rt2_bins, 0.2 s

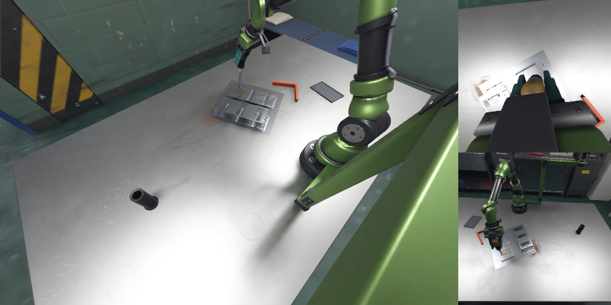R 547 -70 159, 42 4 -91, 13 -99 1, 37. Camera 31 455 531, 39 -35 -85, -66 -75 0

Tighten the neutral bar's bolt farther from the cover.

0 128 127 127 128 128 128 180
